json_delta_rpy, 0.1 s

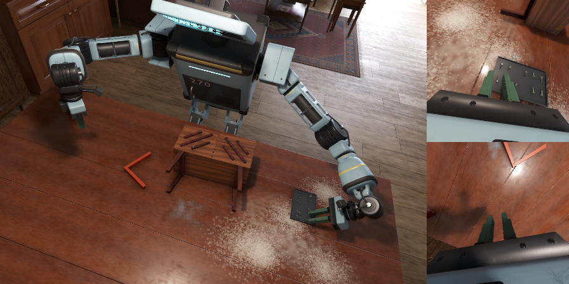R 524 -366 236, 0 0 -100, 67 74 -1, 18. L 474 537 35, 9 -76 -65, -99 -12 1, 20. Base. Camera 1159 258 1019, -67 -14 -73, -30 95 9

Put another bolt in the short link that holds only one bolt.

{"left": {"position": {"x": -0.4, "y": -0.3, "z": -2.5}, "rotation": {"roll": 0.0, "pitch": 0.0, "yaw": -0.3}, "grip": 0.09}}
